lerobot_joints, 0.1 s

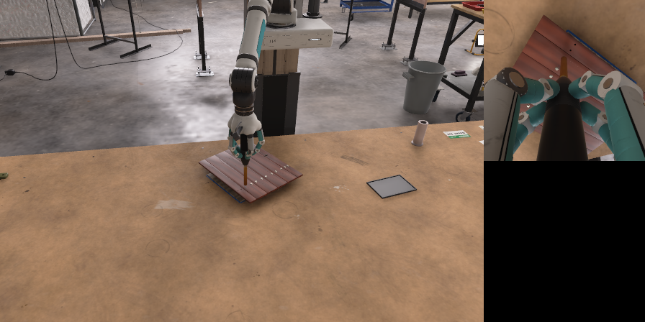R joints 21 65 62 1 54 145, 696 -244 184, -1 2 -100, -97 -23 0, 27, tips 0 -22 144, 20 -6 145, 11 17 145, -13 18 144, -22 -6 144. Torso joints 822. Base. Camera 1743 -397 864, -82 11 -56, 14 99 0
{"j1.pos": 21.2, "j2.pos": 64.5, "j3.pos": 62.0, "j4.pos": 0.6, "j5.pos": 54.4, "j6.pos": 145.0, "grip.pos": 17, "thumb_x.pos": 0.0, "thumb_y.pos": -21.6, "thumb_z.pos": 144.2, "index_x.pos": 19.8, "index_y.pos": -6.4, "index_z.pos": 144.7, "middle_x.pos": 11.5, "middle_y.pos": 17.2, "middle_z.pos": 144.6, "ring_x.pos": -13.0, "ring_y.pos": 17.6, "ring_z.pos": 144.5, "little_x.pos": -21.7, "little_y.pos": -6.4, "little_z.pos": 144.2, "t1.pos": 822.1, "forward.pos": 0.0, "left.pos": 0.0, "turn_left.pos": 0.0}

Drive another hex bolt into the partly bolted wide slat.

{"j1.pos": 21.3, "j2.pos": 64.1, "j3.pos": 62.5, "j4.pos": 0.4, "j5.pos": 54.4, "j6.pos": 145.0, "grip.pos": 8, "thumb_x.pos": -3.0, "thumb_y.pos": -3.6, "thumb_z.pos": 133.4, "index_x.pos": 1.0, "index_y.pos": 1.7, "index_z.pos": 132.9, "middle_x.pos": -6.1, "middle_y.pos": -1.9, "middle_z.pos": 127.7, "ring_x.pos": 2.3, "ring_y.pos": -11.4, "ring_z.pos": 121.5, "little_x.pos": 7.4, "little_y.pos": 5.7, "little_z.pos": 123.6, "t1.pos": 821.9, "forward.pos": 0.0, "left.pos": -0.1, "turn_left.pos": 0.0}
